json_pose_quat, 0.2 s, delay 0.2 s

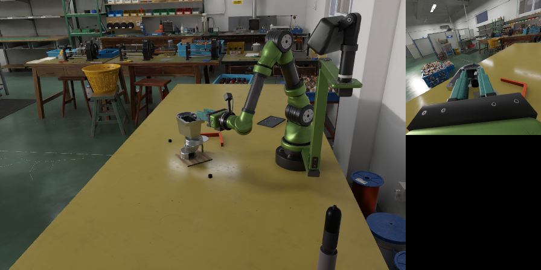R 380 37 219, 77 -64 -5, -64 -77 0, 26. Camera 173 1244 648, 16 -91 -39, -99 -16 -4
{"arm": {"position": [0.380, 0.037, 0.219], "rotation": [0.235, 0.679, -0.249, 0.649], "gripper": 0.026}}

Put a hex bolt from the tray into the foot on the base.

{"arm": {"position": [0.374, 0.028, 0.239], "rotation": [0.240, 0.672, -0.291, 0.637], "gripper": 0.036}}
